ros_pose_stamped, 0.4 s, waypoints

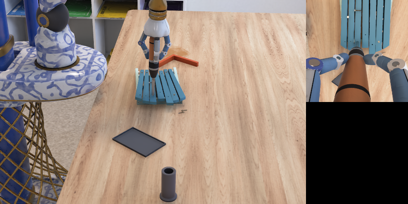R 411 -17 186, -6 5 -100, 92 -39 -8, 29, tips 0 -25 146, 17 11 144, -18 13 145. Base. Camera 531 -1639 903, -7 87 -48, 100 8 0
pose: {position: {x: 0.4115, y: -0.0166, z: 0.1863}, orientation: {x: -0.832, y: -0.553, z: 0.013, w: 0.037}}
gripper: {position: 0.0288}
thumb: {thumb_x: 0.0000, thumb_y: -0.0247, thumb_z: 0.1457}
index: {index_x: 0.0175, index_y: 0.0108, index_z: 0.1444}
middle: {middle_x: -0.0178, middle_y: 0.0129, middle_z: 0.1446}
base: {forward: 0.0000, left: 0.0000, turn_left: 0.000}

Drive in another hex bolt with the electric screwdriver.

pose: {position: {x: 0.4117, y: -0.0166, z: 0.1874}, orientation: {x: -0.832, y: -0.553, z: 0.009, w: 0.034}}
gripper: {position: 0.0146}
thumb: {thumb_x: -0.0010, thumb_y: -0.0056, thumb_z: 0.1369}
index: {index_x: -0.0052, index_y: -0.0012, index_z: 0.1292}
middle: {middle_x: 0.0060, middle_y: -0.0029, middle_z: 0.1288}
base: {forward: 0.0000, left: 0.0001, turn_left: 0.000}
